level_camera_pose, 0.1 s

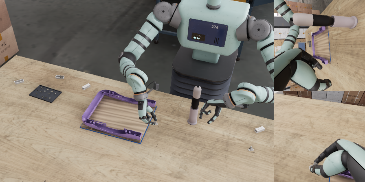R 81 1005 988, 63 77 -2, -46 35 -82, 0, tips 13 30 105, 13 49 106, 5 37 55. L 296 957 957, -47 77 -44, 68 -1 -73, 17, tips 13 -18 105, 13 -61 105, 5 -36 62. Base. Camera 1132, 0 64 77, 100 -1 0
R520751497563577498454535418000t500500500i500500500m500500500 L574739489453577456568499427017t500500500i500500500m500500500 B500500500

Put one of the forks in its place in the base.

R513755497557582493457523412000t501507498i501493498 L575740488454577456568499427018
